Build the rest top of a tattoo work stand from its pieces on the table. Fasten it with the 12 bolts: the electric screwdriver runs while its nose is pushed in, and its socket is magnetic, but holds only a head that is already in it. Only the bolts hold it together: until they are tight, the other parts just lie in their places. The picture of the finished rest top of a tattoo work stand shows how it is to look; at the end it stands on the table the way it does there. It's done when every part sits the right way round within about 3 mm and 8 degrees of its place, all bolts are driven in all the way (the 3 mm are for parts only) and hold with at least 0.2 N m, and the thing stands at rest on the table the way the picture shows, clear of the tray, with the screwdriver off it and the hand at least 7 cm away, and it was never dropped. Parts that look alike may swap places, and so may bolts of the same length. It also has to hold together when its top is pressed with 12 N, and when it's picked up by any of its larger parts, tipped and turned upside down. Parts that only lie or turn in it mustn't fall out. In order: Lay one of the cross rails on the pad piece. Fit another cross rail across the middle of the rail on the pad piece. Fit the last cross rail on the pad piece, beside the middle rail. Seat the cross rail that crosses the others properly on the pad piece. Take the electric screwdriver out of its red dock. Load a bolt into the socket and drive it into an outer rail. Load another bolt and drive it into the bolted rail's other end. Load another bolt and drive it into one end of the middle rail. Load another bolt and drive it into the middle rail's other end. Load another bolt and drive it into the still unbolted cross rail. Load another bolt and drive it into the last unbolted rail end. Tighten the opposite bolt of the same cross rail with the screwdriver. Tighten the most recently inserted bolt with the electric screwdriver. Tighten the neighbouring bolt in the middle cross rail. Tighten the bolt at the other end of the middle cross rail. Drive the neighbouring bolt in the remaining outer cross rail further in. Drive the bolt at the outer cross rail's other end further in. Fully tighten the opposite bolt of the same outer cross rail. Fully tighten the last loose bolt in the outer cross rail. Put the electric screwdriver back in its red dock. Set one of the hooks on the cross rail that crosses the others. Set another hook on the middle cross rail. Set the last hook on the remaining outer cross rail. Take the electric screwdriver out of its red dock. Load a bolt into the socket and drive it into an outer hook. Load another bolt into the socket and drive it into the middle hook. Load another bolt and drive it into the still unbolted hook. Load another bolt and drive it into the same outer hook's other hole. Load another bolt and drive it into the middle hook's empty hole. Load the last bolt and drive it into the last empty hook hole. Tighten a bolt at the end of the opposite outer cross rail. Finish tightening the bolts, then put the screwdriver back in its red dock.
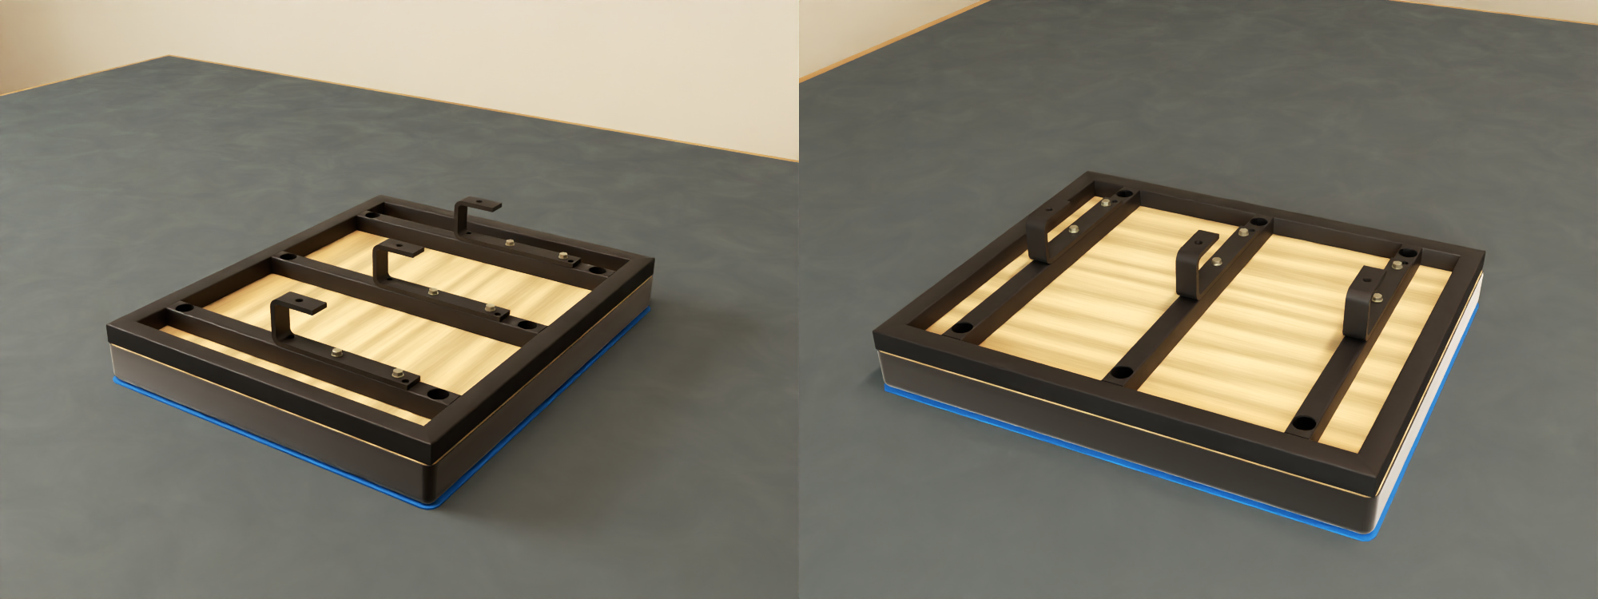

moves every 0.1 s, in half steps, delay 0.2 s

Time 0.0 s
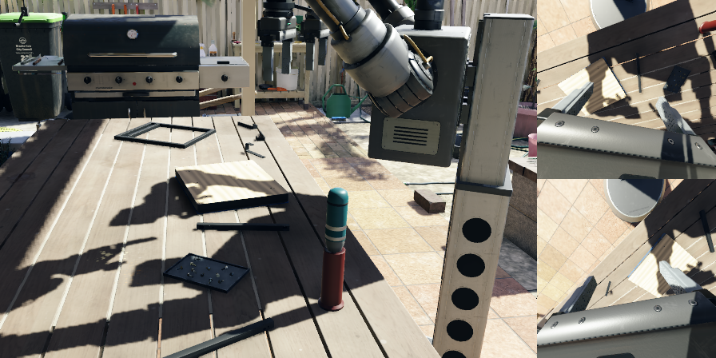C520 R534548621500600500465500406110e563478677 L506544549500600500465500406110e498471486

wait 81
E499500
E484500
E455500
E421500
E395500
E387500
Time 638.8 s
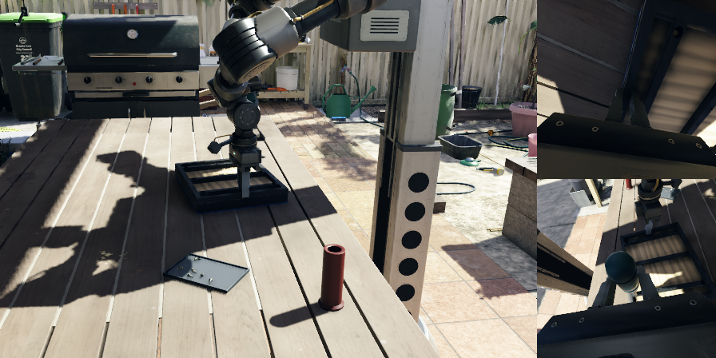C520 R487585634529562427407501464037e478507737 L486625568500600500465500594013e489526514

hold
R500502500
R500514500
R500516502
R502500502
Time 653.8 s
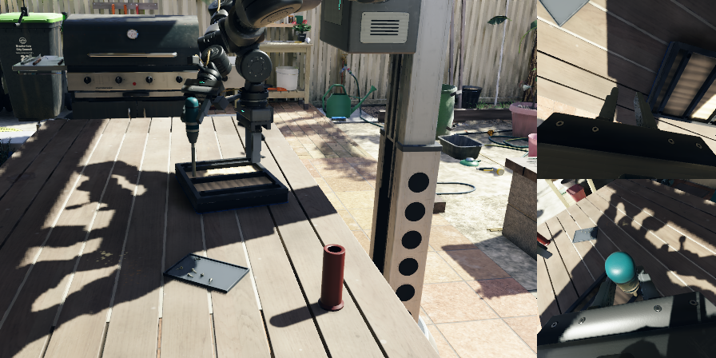C520 R448582590474562426405500533037e465518702 L493591540500600500465500594028e500497485

R502506500
R502506502
hold
hold
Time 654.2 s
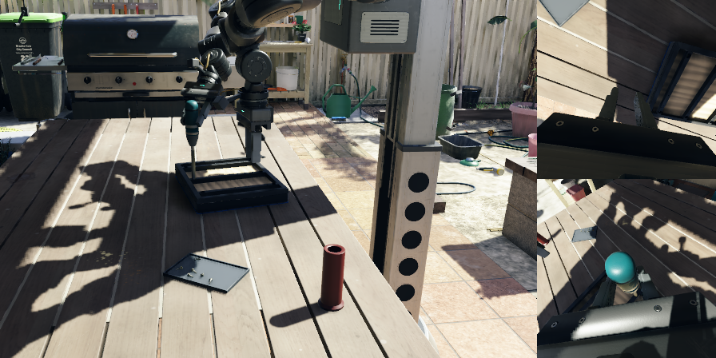C520 R448583590474562426405500533037e465519702 L493591540500600500465500594028e500497485

hold
hold
hold
hold
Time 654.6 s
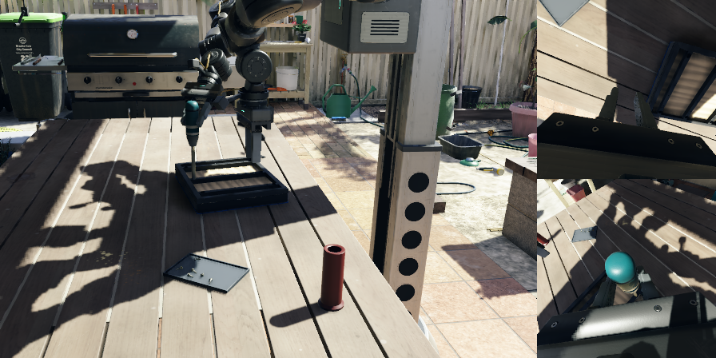C520 R449583590474562426405500533037e465519702 L493591540500600500465500594028e500497485

hold
hold
R500502500
R498502500
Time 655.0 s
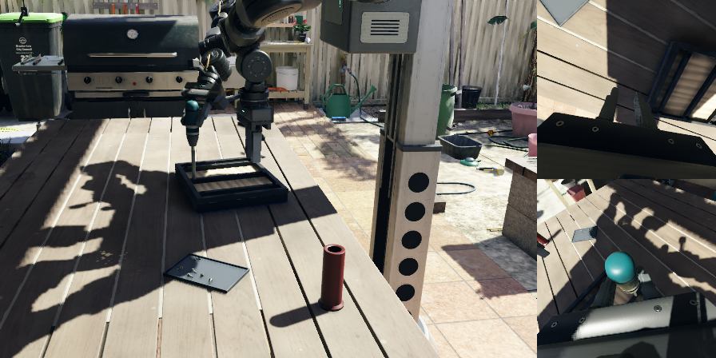C520 R449583590474562426405500533037e465519702 L493591540500600500465500594028e500497485

R498502502
R500502504
R502502504
hold
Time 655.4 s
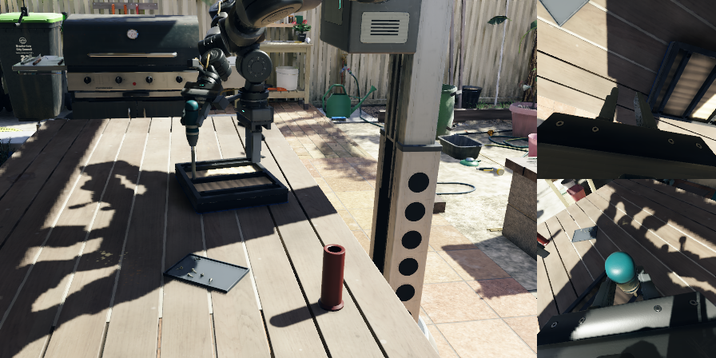C520 R448583590474562426405500533037e465519702 L493591540500600500465500594028e500497485

R504502502
R504500498
R502500496
R500500494
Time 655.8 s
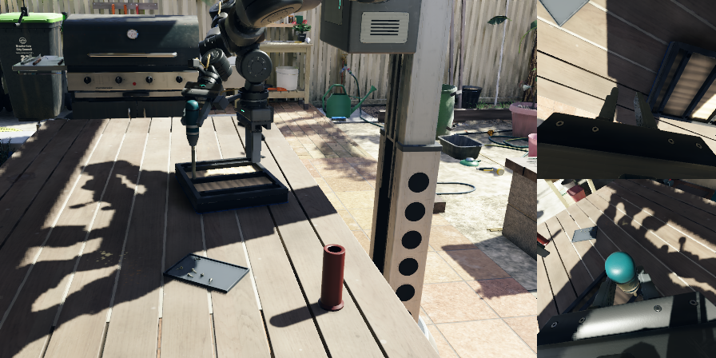C520 R449583591474562426405500533037e465519703 L493591540500600500465500594028e500497485

R498500494
R496498496
R496498498
R496498500
